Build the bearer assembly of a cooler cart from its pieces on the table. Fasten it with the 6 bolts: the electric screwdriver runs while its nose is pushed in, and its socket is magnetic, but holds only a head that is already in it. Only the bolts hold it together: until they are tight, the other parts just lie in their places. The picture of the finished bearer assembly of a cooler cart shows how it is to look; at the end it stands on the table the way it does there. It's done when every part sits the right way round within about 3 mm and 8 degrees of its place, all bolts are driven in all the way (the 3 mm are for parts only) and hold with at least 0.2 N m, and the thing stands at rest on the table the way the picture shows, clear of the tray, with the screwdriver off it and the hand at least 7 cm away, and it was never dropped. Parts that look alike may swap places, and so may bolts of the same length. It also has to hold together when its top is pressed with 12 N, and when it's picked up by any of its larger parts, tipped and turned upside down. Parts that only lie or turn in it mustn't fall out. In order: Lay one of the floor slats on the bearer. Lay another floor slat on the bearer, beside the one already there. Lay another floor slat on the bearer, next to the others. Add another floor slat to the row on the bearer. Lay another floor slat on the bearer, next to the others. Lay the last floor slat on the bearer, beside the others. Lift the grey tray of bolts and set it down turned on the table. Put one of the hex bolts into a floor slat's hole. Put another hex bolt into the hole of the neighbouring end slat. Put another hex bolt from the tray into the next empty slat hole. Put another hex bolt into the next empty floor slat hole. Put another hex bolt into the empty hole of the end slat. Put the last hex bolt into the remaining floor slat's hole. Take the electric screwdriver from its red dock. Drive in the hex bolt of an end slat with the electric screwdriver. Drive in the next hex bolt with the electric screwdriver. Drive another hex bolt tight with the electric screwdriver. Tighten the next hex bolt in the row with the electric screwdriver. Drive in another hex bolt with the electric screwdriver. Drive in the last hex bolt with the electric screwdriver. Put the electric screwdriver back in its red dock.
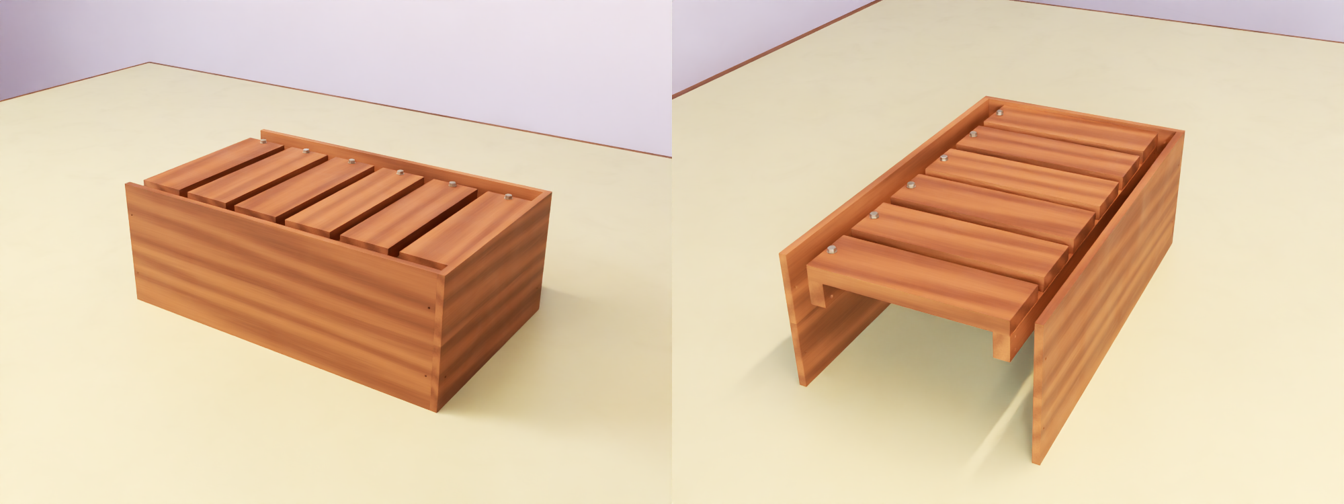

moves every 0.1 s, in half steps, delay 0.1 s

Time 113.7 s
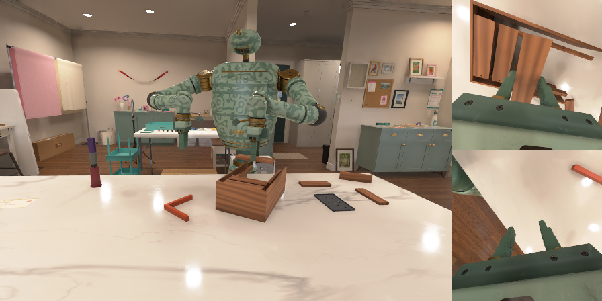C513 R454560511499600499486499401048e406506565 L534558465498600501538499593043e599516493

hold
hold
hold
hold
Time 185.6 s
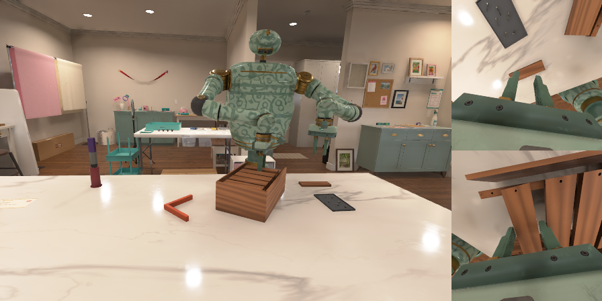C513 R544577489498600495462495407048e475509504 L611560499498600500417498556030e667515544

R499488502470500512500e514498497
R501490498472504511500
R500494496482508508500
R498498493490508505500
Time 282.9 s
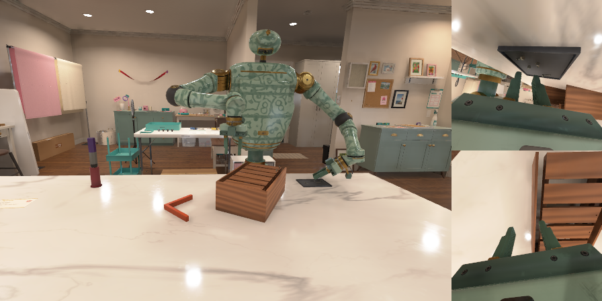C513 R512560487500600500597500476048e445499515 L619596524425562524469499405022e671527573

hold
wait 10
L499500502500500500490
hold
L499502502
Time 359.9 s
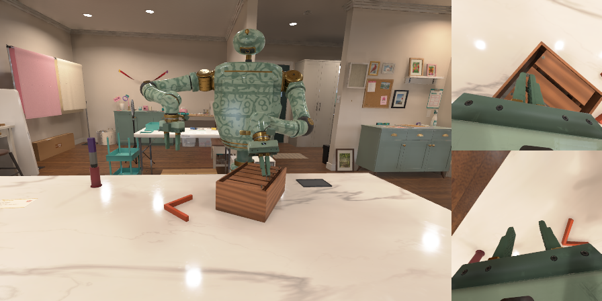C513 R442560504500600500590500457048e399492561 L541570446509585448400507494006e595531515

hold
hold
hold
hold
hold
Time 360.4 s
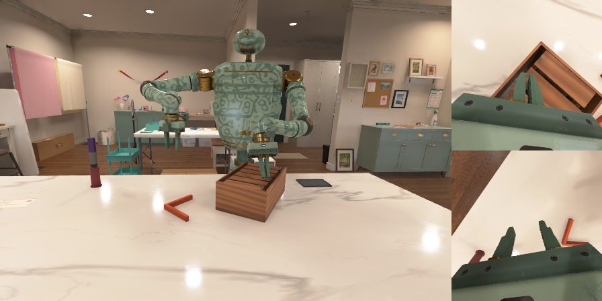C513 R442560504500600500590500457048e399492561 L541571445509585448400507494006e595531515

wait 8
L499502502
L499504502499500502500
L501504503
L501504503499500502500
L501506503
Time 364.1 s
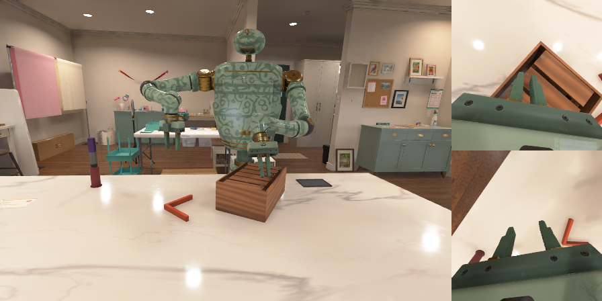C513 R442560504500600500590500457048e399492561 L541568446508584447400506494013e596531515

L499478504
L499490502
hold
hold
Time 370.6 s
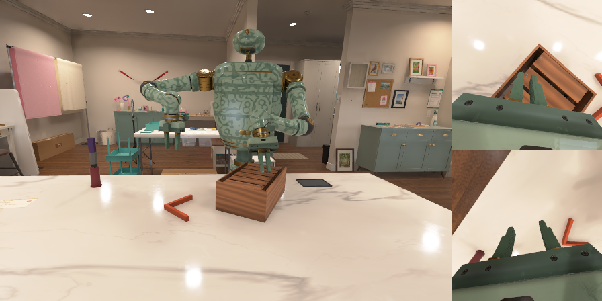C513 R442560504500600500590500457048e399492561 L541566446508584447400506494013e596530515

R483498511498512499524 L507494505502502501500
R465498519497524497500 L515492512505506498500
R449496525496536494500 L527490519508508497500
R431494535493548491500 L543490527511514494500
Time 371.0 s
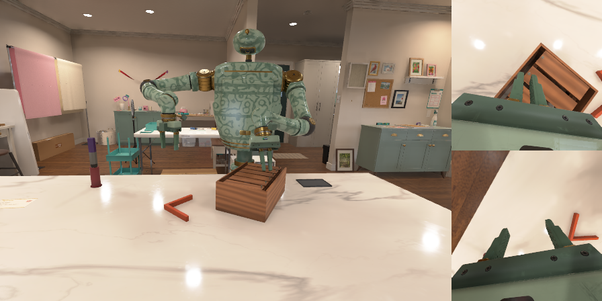C513 R435560507503600497581496442072e397488569 L544564449507586450400507498013e599531515

R415492542491558490500 L557492535514518492500e557500509
R405492545492564488500 L568494541518522492500
R405492545494566487500 L570496546521524491500
R404494544495566485500 L572498547521524491500
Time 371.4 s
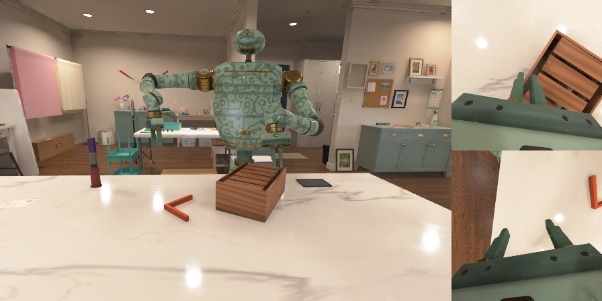C513 R416558517508599489546487412072e394477587 L558563457505591459402512515013e612531519

R403492546496566483500 L573498545520524493500
R403492546496566483500 L574498546520526493500
R403492546496566481500 L574496546522526493500
R403492546497566480500e511482539 L576496549521526495500
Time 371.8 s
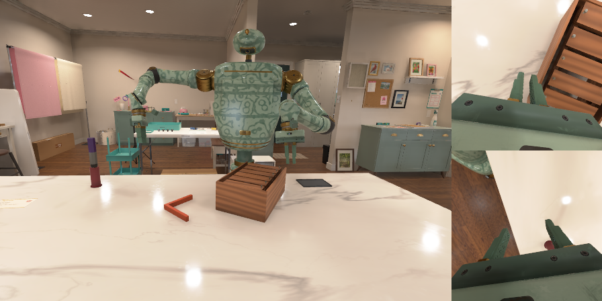C513 R395557526514597480497481402072e396468599 L573562467503596472407513535013e627528524

R402492548500564478500 L576494549520526497500
R405490547500562477500 L574494548520526497500
R403490546501564475500 L574494548520528497500
R408492544501560475500 L573496545520526497500
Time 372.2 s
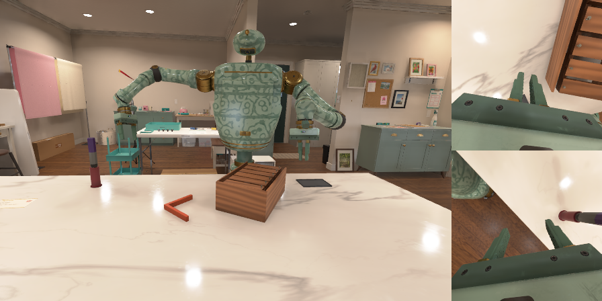C513 R374555536519594472449486415072e398467604 L589561477500599485416509554013e642522530

R415494538502556477500 L573496545520526499500
R429496528502548479500 L565496542517524500500
R448500518502536484500 L553496535515520501500
R466502510502524490500 L539498526511514500500
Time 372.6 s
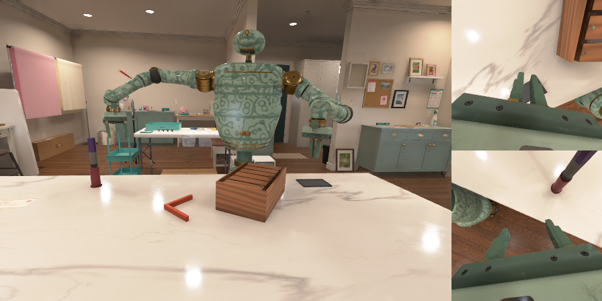C513 R358554543523591466420498441072e396471600 L604559486498600497428501570013e653515538

R484504502502514494500 L528498517509510499500
R494502500501506498500 L515500510504506500500
hold
R500500500
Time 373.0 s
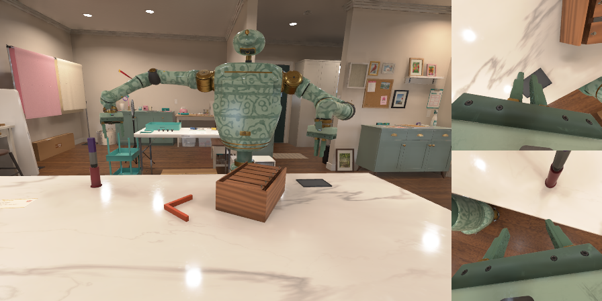C513 R356555543523591465417500444072e396472599 L606559488498600500431499572013e655513540

hold
hold
B500498502
B501490511
B503478525
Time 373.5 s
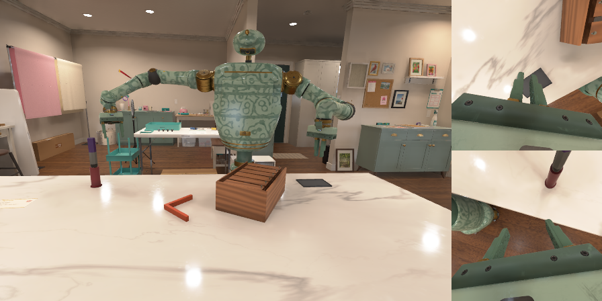C513 R356554541523591465418499443072e394472597 L607560489498600500430499571013e654513542

B504468538
B505462545
L500498500 B506459547
B505462543
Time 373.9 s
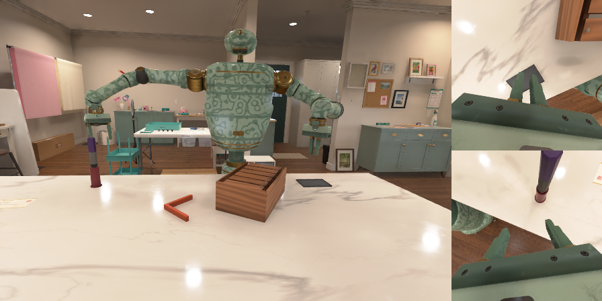C513 R347555518528591468426500433072e379472579 L602559498499600500422499562013e644513556

B504470535
B503481522
hold
hold
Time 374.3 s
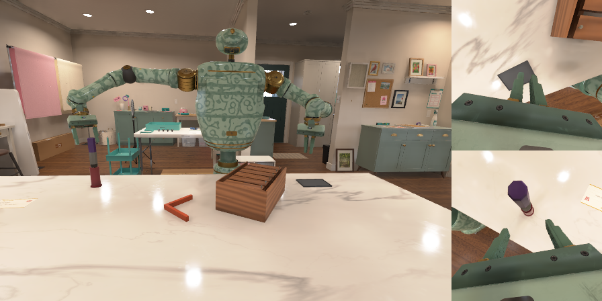C513 R343555504530591471431500428072e371472567 L600559502499600500417499556013e637513563

hold
hold
hold
hold
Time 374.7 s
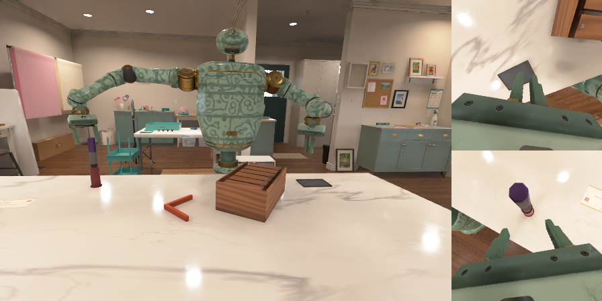C513 R344555505530591471430500428072e371472567 L600559502499600500417499556013e637513563

hold
hold
hold
hold
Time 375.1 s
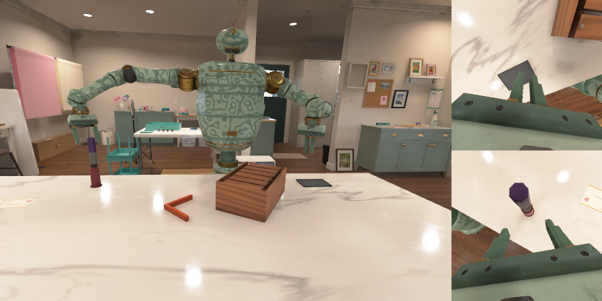C513 R344555505530591470430500428072e371472567 L600559502498600500417499556013e637513563

hold
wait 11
R506504496500506500500
R514510492500516500500
R523520485500526500500
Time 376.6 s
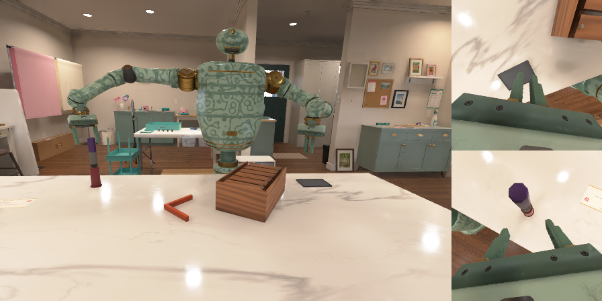C513 R345556504529591470428500431072e371471568 L600559502499600500417499556013e637513563

R530528477500530500500
R532530472500526500500
R530528467500518500500
R526524467
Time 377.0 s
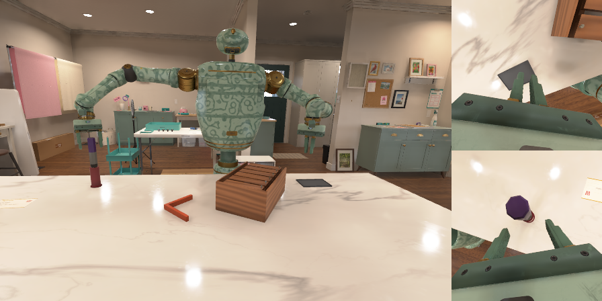C513 R351562499523591465416500446072e371471567 L600559502499600500417499556013e637513563

R520522469500502500500
R515516478
R510510487
R505504493
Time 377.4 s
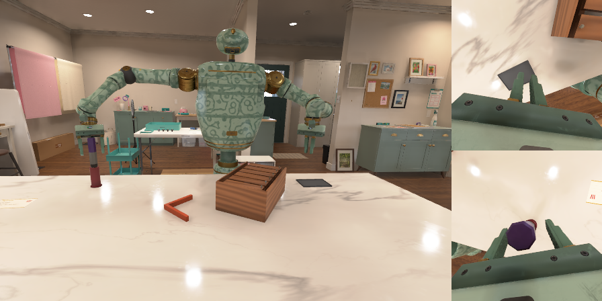C513 R355566493522591464415500448072e371474564 L600559502499600500417499556013e637513563

hold
R500500500
R500500500499500502460
R500500500500500500460
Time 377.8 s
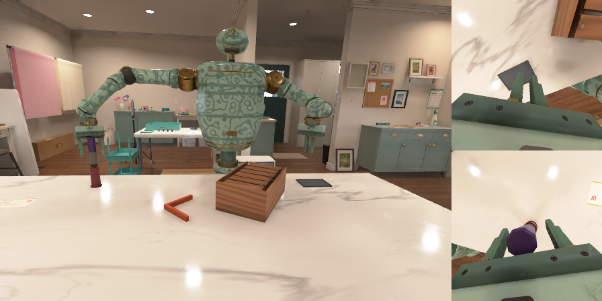C513 R355566493522591464415500448072e371474563 L600559502499600500417499556013e637513563

R499498502500500500460
R499498502500500500464
hold
hold
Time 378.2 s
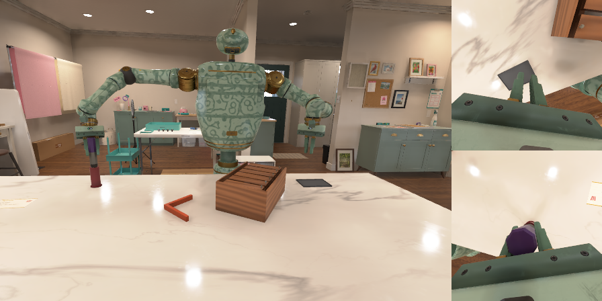C513 R355566493522591464415500448030e371474563 L600559502499600500417499556013e637513563

hold
R500494500
R500486500
R500470500
R501456503
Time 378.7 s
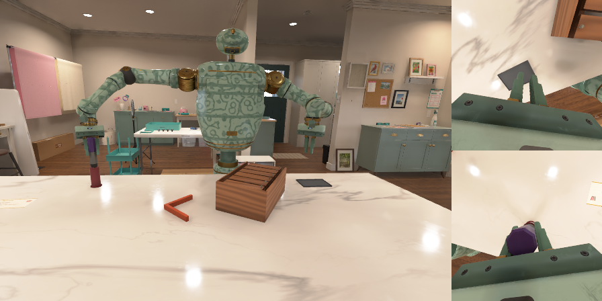C513 R355565493522591465415500448030e371473564 L600559502499600500417499556013e637513563

R499444502
R500436500498500499500
R500430500
R502426501
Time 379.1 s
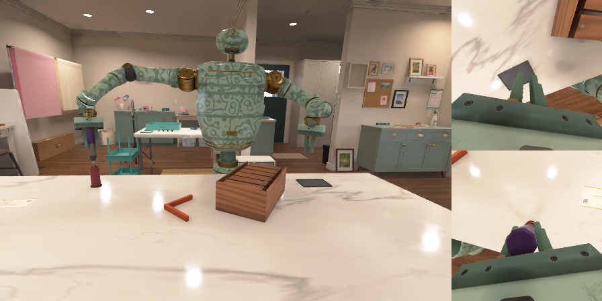C513 R355551493521591464415499448030e372468569 L600559502499600500417499556013e637513563

R502426501
R502432501
R500444500
R502464501
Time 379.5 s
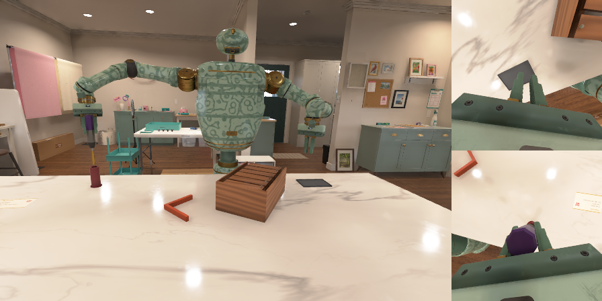C513 R355539493521591464415499448030e373463573 L600559502499600500417499556013e637513563

R502480501
hold
hold
R500498500
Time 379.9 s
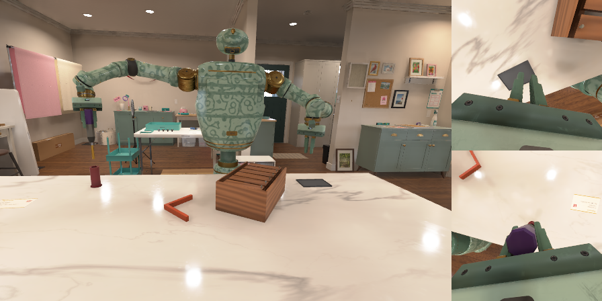C513 R355535493522591464415499448030e373462574 L600559502499600500417499556013e637513563

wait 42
R504492501
R513484501500498500500
R530478499501496498500
R549474500499494497500
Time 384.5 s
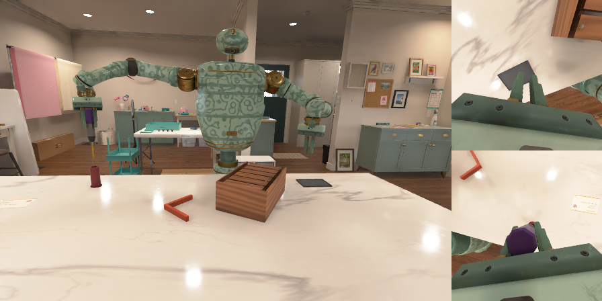C513 R357534492522591464415500447030e373461575 L600559502499600500417499556013e637513563

R572470498499490497500
R589468498500488496500
R600470496498486495500
R605474495498484495500
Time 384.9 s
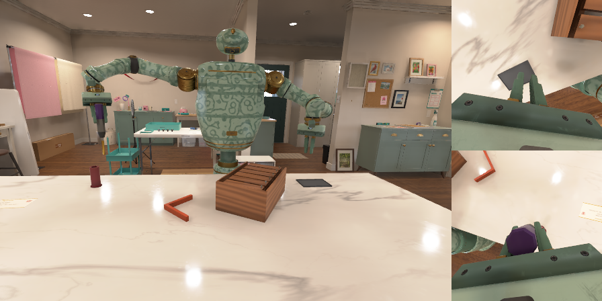C513 R373528492526590465419501441030e374457578 L600559502499600500417499556013e637513563

R608478497498484495500
R610482498498484493500
R609486495498484493500
R610490493498484495500
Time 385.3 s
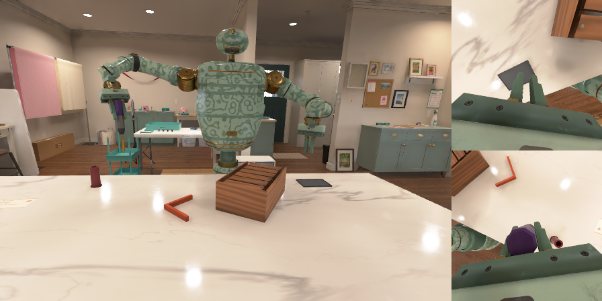C513 R396524491533589467426503432030e375456577 L600559502499600500417499556013e637513563

R611494496498486495500
R610496498497486492500
R610496498497484492500
R609496495496484494500
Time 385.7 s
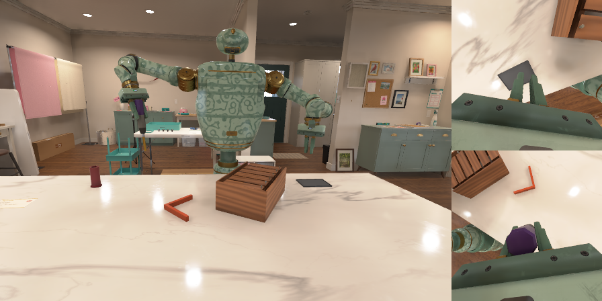C513 R419523490540587470434504425030e373459571 L600559502499600500417499556013e637513563

R613498496496484494500
R612496498497486492500
R608496497497486492500
R610498498496486494500
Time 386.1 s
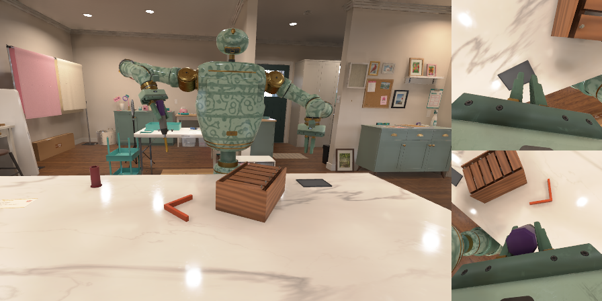C513 R443523489546584472443504418030e372471557 L600559502499600500417499556013e637513563

R609496495496486494500e520604409
R610496493496486494500
R612494494494484493500
R613496496495486492500
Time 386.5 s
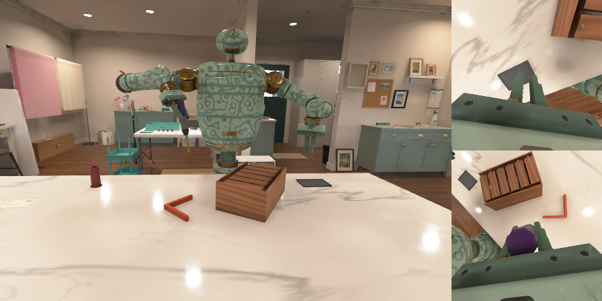C513 R469523487553581475454503411030e379493537 L600559502499600500417499556013e637513563

R610498498495486492500
R610500498495486492500
R608498499494486493500
R604496497494486493500
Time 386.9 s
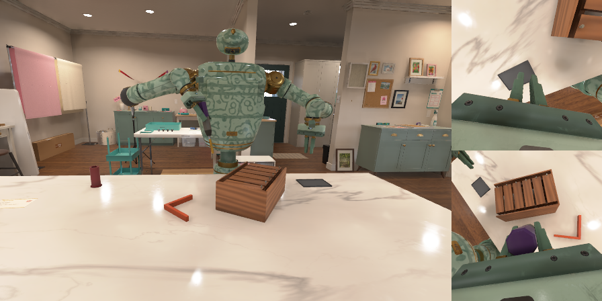C513 R493523486559577478463502407030e395505519 L600559502499600500417499556013e637513563

R597498499496488494500
R584502498496490494500e575532461
R565504497496492494500
R543506500497494497500
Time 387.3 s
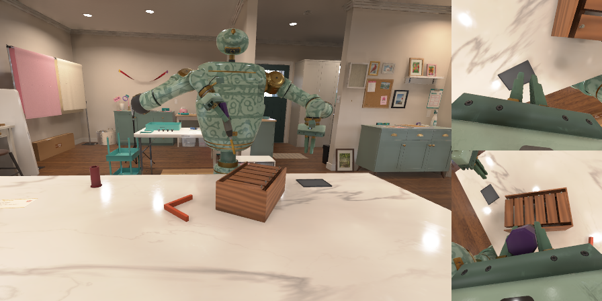C513 R511524486564574480470500404030e411511509 L600559502499600500417499556013e637513563

R523506500
R508504501
R500502500501500498500
R499500502
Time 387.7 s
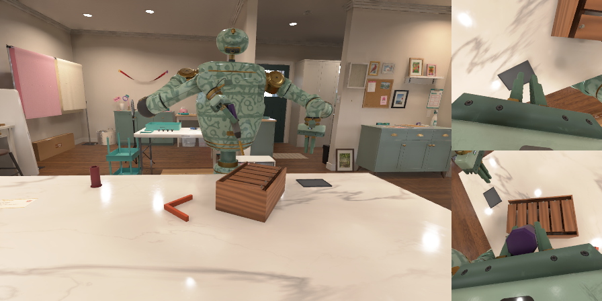C513 R515525486564574481472500404030e414513508 L600559502498600500417499556013e637513563

hold
hold
hold
B500504506
B501515521
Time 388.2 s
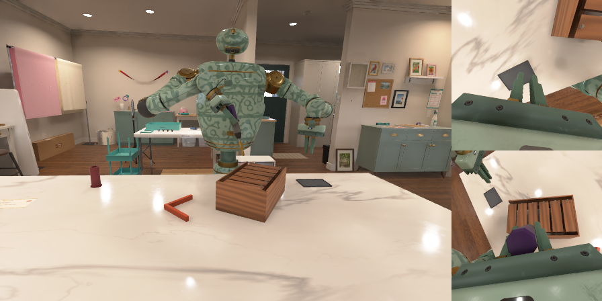C513 R515525486565574481472500404030e415513508 L600559503499600500417499556013e638513564

B502527538
B502536550
B502539555
B502536550
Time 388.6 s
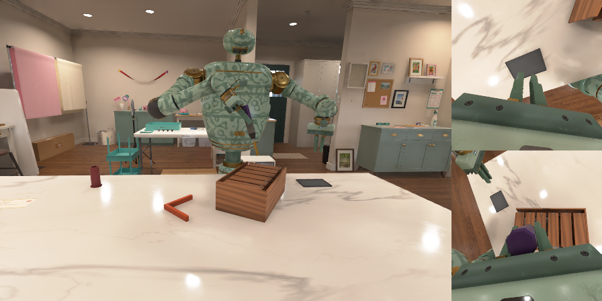C513 R540525488567574489484500401030e441513497 L622560515499600500411499546013e654513583

B501526536
B501513518
hold
hold
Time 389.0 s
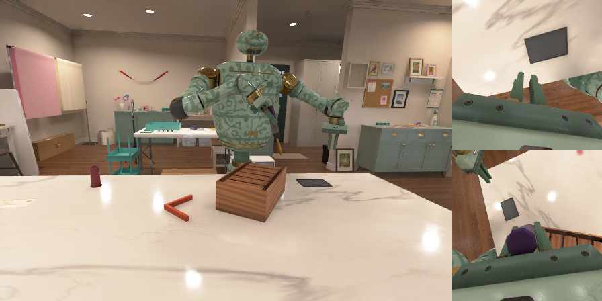C513 R558525492567574495492500400030e454513493 L637560526498600499408499538013e661513593

hold
hold
hold
hold
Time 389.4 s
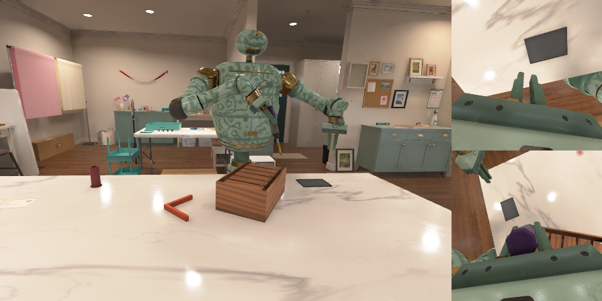C513 R557525492567574495492500400030e454513493 L637560526498600499408499538013e661513593

hold
hold
hold
hold
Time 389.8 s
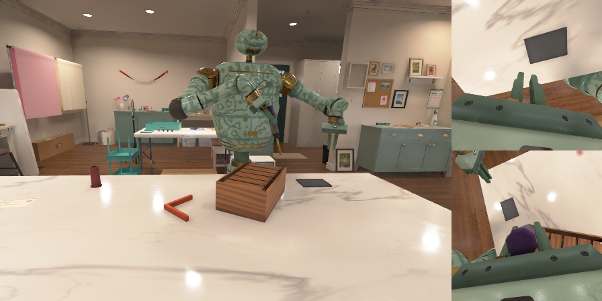C513 R557525492567574495492500400030e453513493 L637559526499600499408499538013e661513593

R497500501
R499510502
R501520503
R501530503
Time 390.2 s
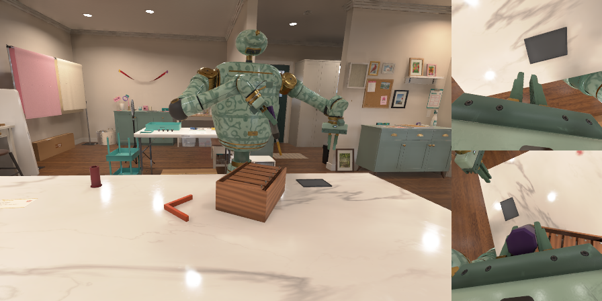C513 R557527492567574495492500400030e453515494 L637559526499600499408499538013e661513593

R499534502
R497534501
R499530502
R499518502
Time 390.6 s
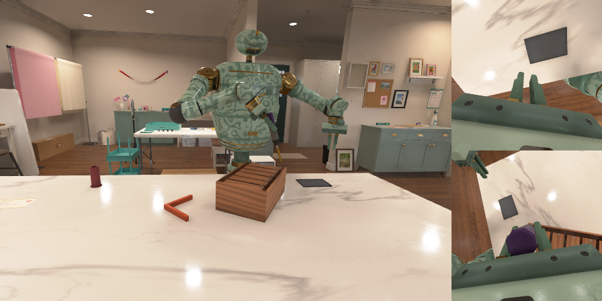C513 R557535492567574495492500400030e452519497 L637559526499600499408499538013e661513593

R499506502
hold
hold
R500498500
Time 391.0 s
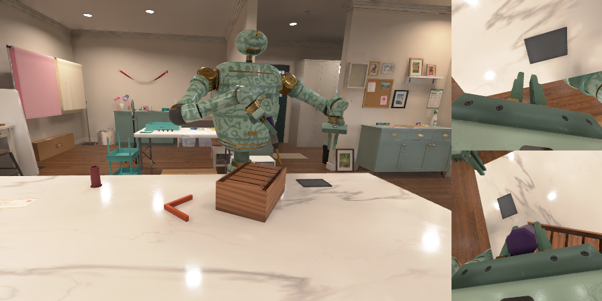C513 R557537492567574495492500400030e452520497 L637559526499600499408499538013e661513593

R500498500498498499500
hold
R497496501500500500500
hold
hold
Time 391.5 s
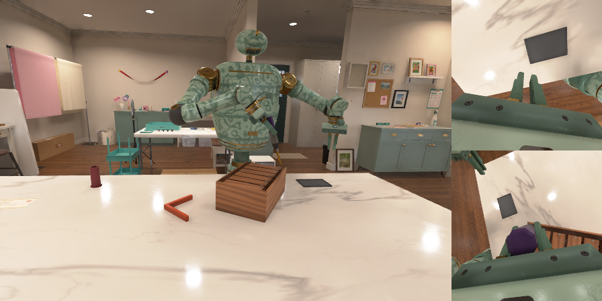C513 R557536492567574495493500400030e452519497 L637559526499600499408499538013e661513593

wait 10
R499500502
R497502501
R495504502
R493506502
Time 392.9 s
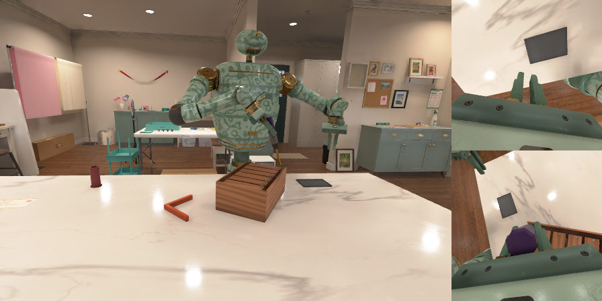C513 R557537492567574495493500400030e451520498 L637559526499600499408499538013e661513593

R493506502
R496504500
R497502501499500497500
R500502500
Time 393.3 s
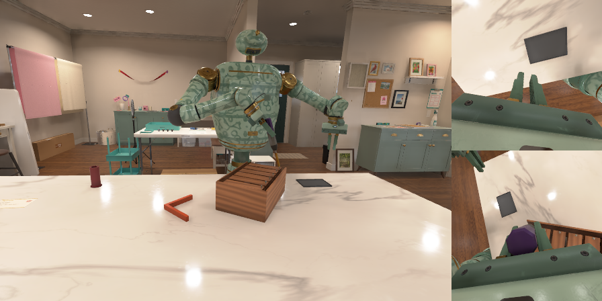C513 R556539492568574495493500400030e450521499 L637559526499600499408499538013e661513593

R500502500
R502500501
R504500501
R506500500
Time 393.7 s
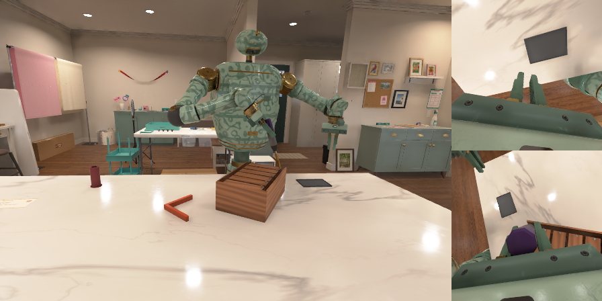C513 R556539492568573495493499400030e450521499 L637559526499600499408499538013e661513593

R511500500500500504500
R522498500501500513500
R530496499502500522500
R535494498501500526500
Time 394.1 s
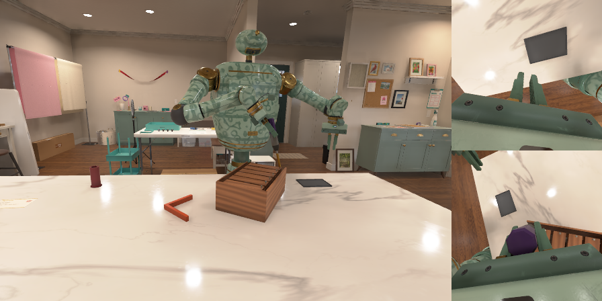C513 R560539492560580496493500400030e458518494 L637559526499600499408499538013e661513593

R535494498500500528500
R533498498501500526500
R529498498500500522500
R516500498500500511500
